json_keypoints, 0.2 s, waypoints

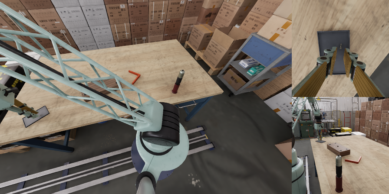R 835 299 47, 1 2 -100, -92 39 0, 22. Base. Camera 17 148 668, 29 -49 -82, -86 -51 0
{"arm": {"points": [833.8, 297.2, 166.8, 854.5, 291.2, 46.9, 815.9, 307.4, 46.7]}, "base": [0.0, 0.0, 0.000]}

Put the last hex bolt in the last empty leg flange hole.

{"arm": {"points": [833.8, 297.3, 166.8, 849.4, 293.5, 46.9, 821.0, 305.3, 46.7]}, "base": [0.1, 0.0, 0.000]}
